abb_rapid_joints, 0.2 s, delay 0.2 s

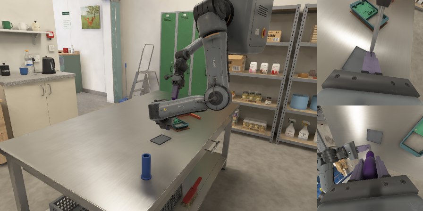R joints 79 21 -114 107 -37 -2 -31, 325 58 246, -19 50 -85, 28 -80 -53, 34. L joints -22 6 15 95 -74 -31 165, 284 163 91, 24 -66 -71, -94 -34 0, 2. Torso joints 598. Base. Camera -387 1042 561, 62 -73 -29, -76 -65 3
T_ROB_R: MoveAbsJ [79.4,21.3,-114.1,107.1,-36.8,-1.6,-30.5], vmax, fine, tool0;
T_ROB_R: g_MoveTo 34.0;
T_ROB_L: MoveAbsJ [-21.9,6.3,15.4,95.4,-74.1,-31.4,165.0], vmax, fine, tool0;
T_ROB_L: g_MoveTo 1.5;
Set_torso [598.5];
Set_base [0.0,0.0,0.0];

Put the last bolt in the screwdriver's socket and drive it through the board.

T_ROB_R: MoveAbsJ [79.2,21.4,-114.1,107.1,-36.4,-1.5,-30.8], vmax, fine, tool0;
T_ROB_R: g_MoveTo 24.2;
T_ROB_L: MoveAbsJ [-22.8,6.0,12.4,101.1,-72.0,-41.3,168.9], vmax, fine, tool0;
T_ROB_L: g_MoveTo 0.2;
